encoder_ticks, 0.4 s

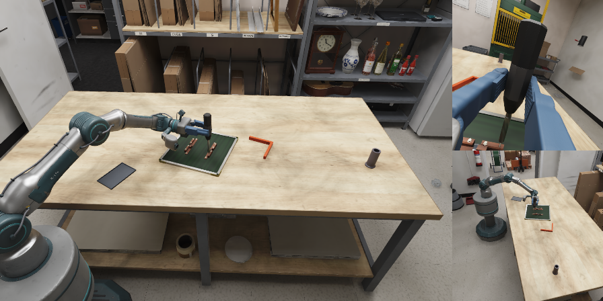R joints 30 63 59 -98 81 -58, 579 -598 169, -31 -95 3, -95 31 1, 32. Torso joints 11. Base. Camera -473 -708 926, 77 2 -63, 3 -100 1
2391,2762,2718,938,2965,1393,32,11,0,0,2048

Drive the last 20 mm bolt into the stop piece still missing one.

2392,2768,2718,936,2966,1401,1,11,0,0,2048
